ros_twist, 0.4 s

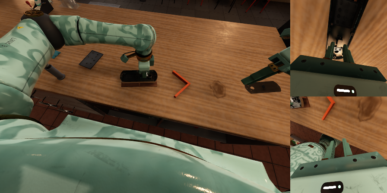R 436 -308 210, -17 38 -91, 38 -83 -41, 25. L 487 94 76, 5 0 -100, 97 25 5, 27. Base. Camera 160 13 507, 40 9 -91, 23 -97 0

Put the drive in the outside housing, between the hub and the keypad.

right_twist: {linear: {x: 0.000, y: 0.000, z: 0.000}, angular: {x: 0.00, y: 0.00, z: 0.00}}
right_gripper: {position: 0.025}
left_twist: {linear: {x: -0.003, y: -0.003, z: -0.014}, angular: {x: -0.10, y: -0.32, z: 0.02}}
left_gripper: {position: 0.000}
cmd_vel: {linear: {x: 0.000, y: 0.000}, angular: {z: 0.000}}
